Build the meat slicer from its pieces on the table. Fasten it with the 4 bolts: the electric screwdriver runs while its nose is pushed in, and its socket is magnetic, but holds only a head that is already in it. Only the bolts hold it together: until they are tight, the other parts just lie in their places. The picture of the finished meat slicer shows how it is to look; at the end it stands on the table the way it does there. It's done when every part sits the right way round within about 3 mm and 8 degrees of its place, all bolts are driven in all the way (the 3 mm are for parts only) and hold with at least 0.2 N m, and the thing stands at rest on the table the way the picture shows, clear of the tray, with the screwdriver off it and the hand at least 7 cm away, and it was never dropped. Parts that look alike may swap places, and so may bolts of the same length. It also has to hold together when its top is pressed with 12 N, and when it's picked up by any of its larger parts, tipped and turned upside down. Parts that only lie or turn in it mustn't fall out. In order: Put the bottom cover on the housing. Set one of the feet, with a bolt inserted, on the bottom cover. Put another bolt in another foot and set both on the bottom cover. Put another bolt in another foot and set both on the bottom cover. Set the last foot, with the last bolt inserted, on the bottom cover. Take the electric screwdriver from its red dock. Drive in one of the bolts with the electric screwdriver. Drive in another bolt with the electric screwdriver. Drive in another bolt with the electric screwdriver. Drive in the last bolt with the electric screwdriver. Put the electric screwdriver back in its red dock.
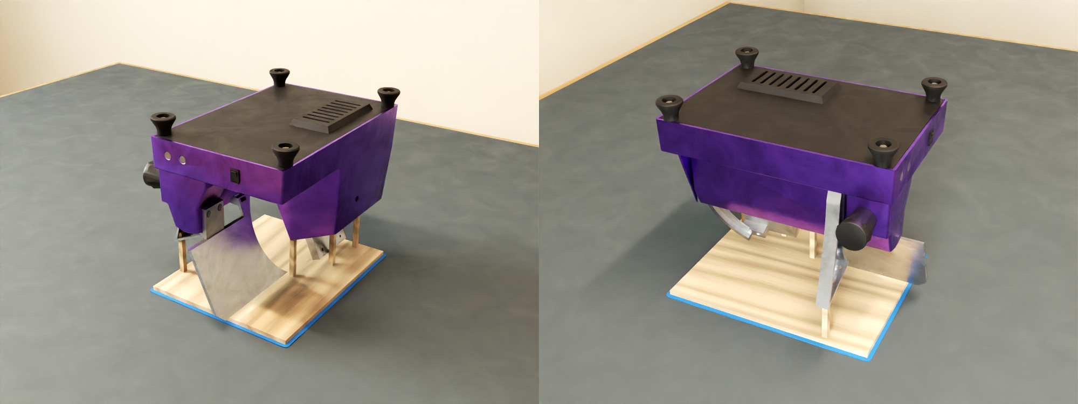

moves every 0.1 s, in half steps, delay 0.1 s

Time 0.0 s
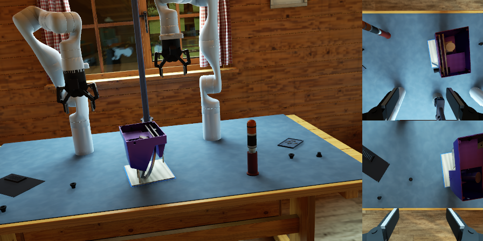C516 R403573565499600498599501512085e346487622 L488554610501600501401501490085e529474677

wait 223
R496502501500506500500 L510506499500496500500
R492506503500514502500 L522512499500492500493
R485512506501526504500 L543526497500484500500
R481518508503536506496 L559536495500476500486
R473520509501548506500 L575546493500470500500
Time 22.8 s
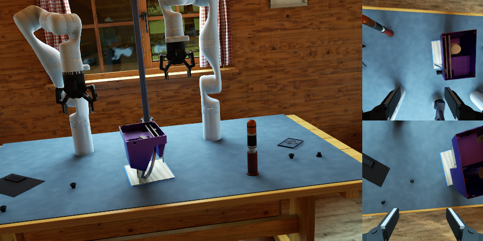C516 R400575565497600499600503498085e347486623 L494558609501600501402501482071e530474679

R468520512501554508494 L583548494500466500494
R466520514501556508500 L587552499500464500500
R468524514501556508500 L587554501498462500494
R468524512499558510500 L587556499498464500500
R469522510499556510496 L589556497500464500494
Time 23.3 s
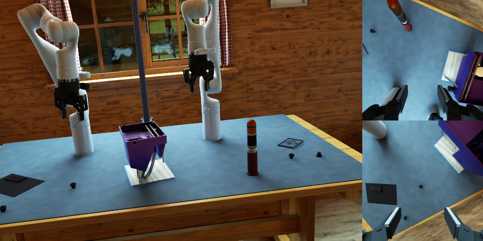C516 R391581568490599503586510450079e350484626 L516572609500600501413501451059e531474683

R469522510499556510500 L589554497500464500500
R469522510497556512500 L587552497498464500494
R470520510497556512500 L589554499498464498500
R469520510495556511496 L589556501500464498494
R468522512495556511500 L588556509500464500500
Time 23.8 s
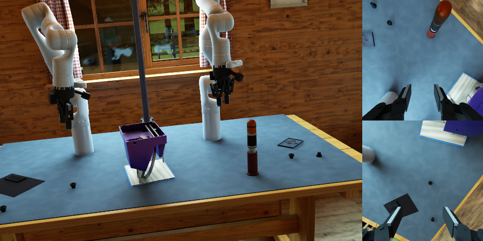C516 R381587570483598509543516411071e354483628 L542588608500600502436501423038e533474678

R468522512494556513500 L585554517498464500494
R466524512494554513500 L583554528498466498500
R466522512492554513496 L582554538500466498497
R467522510490554515500 L581556544500464500500
R469522510490554515500 L577558544498464500500
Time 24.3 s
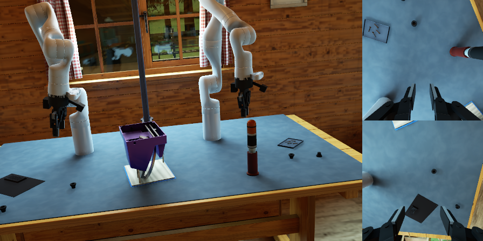C516 R372592574477596513496513401067e356482628 L562602614499600502461501408028e536475673

R469522510490554515500 L577556544498464498500
R470522510490552515496 L579554544500466498500
R470522512490552515500e521500497 L579554544500466500500
R470524514488554517500e536498500 L577556542500464500503
R470522512486552516500 L578556540500464498503
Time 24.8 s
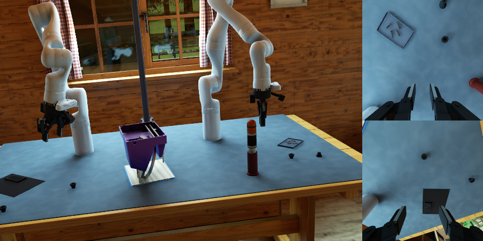C516 R363598577471594518448500415063e360483627 L583617626499600501493501400028e545477665

R470520512486550516496e525500497 L576554538498464498503
R469522508486550516500e531502494 L576552538498466498495
R471524508486550516500 L576550540500466498500
R469522508486550516500 L570546537500468500500
R468520512486548518500 L562542534500470500500
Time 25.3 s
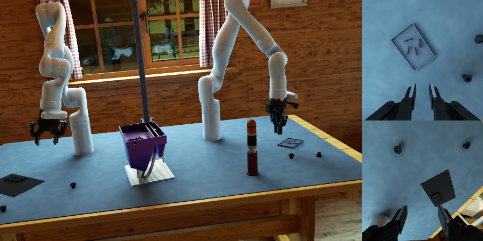C516 R355604581466592521416481449059e368483626 L603631636499600501525501403026e562484656

R468520512484548518496 L551532528500476498500
R468522514484548518500 L534522520500484498500
R468522512481548520500 L521512513498492498500
R469524510481548520500
R469522508481548520500 L500502502500500500500
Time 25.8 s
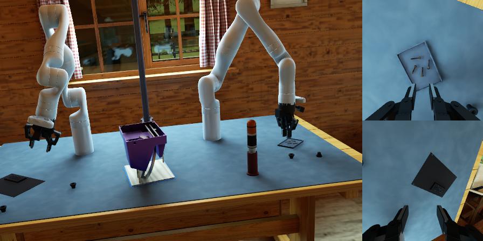C516 R346610585461589524409459500055e373485622 L613638642499600500540501408026e574490654

R466522512481548520500
R468520512479548522503
R468520514479548522503 L500500498
R470520510477548521503
R469522510477548523503
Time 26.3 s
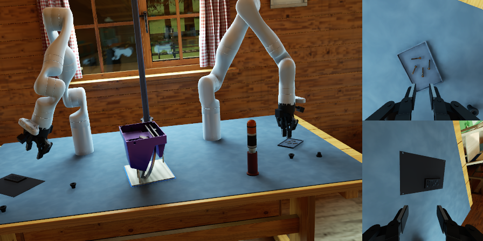C516 R339616589456586527425449542059e377488618 L613638642499600500540501408026e574490654

R469524510477546523496
R469524510477546523500
R468520512475546525500e539524477
R470522512475546525500
R468522512475546525500
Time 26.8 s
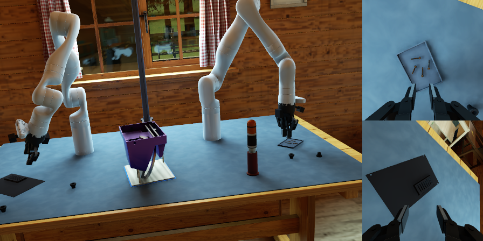C516 R331622592450582529464450579054e385494611 L613638642499600500540501408026e574490654

R467522510473544525500
R469524510473544525500
R469524510473544525500
R467522510473542525500
R466522512471542527500
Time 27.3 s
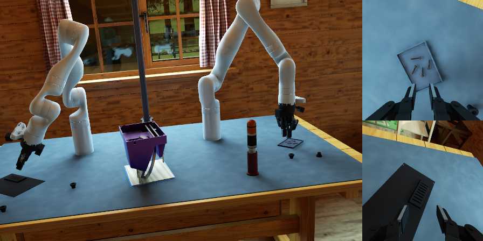C516 R323630595444577531515472595054e396505601 L613638642499600500540501408026e574490654

R468522512471540527500
R472520511475536523500
R479514509480528518500
R487510504484520512500
R492506503491512509500
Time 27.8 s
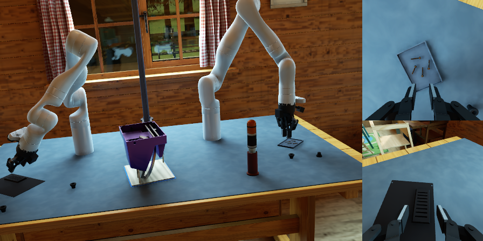C516 R317635597440573533544497590054e402514596 L613638642499600500540501408026e574490654

hold
hold
R500500500
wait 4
R500500500500500500503
R500506500500500500503
R502514500500500500497
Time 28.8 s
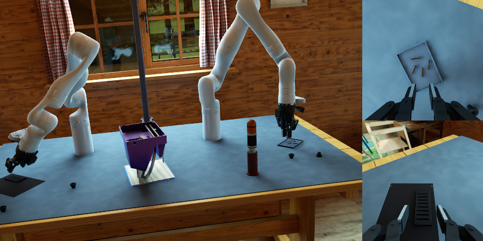C516 R316635597439572533548500588054e404516595 L613638642499600500540501408026e574490654

R504526500
R504534499
R504534499
R504530499
R502524496
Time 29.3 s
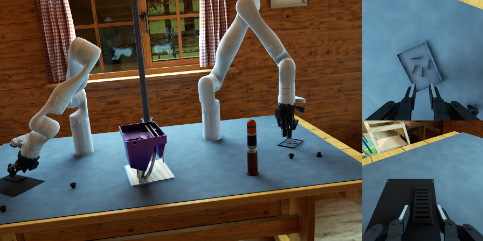C516 R317642597439572533548500588051e405522591 L613638642499600500540501408026e574490654

R498518500500500500503
R498512500
hold
R500502498498500498494
R500502500500500500460
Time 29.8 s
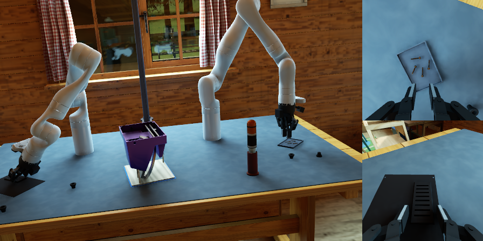C516 R317646596439572533548500588054e406526589 L613638642499600500540501408026e574490654

R500500500500500500460
R500502500500500500460
R500502500500500500490
R500502500500500500490
R500504500500500500490
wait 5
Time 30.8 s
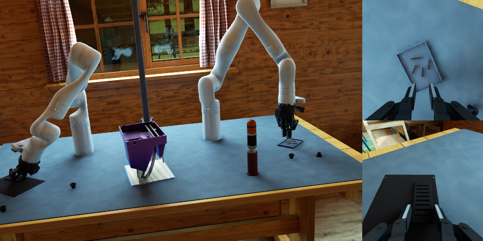C516 R317646596439572533548500588043e406526589 L613638642499600500540501408026e574490654

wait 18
L500500500500500500495
L502506500
L502514502500500500486
L501526504
L502532502
L502530500
L502522500
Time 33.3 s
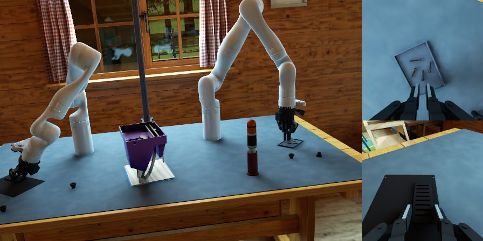C516 R317646596439572533548500588043e406526589 L613644642499600501540501408012e579493652

L500518500e511510491
L498514500
L500508500500502500503
L500504502500502500503
L500504502500500500503
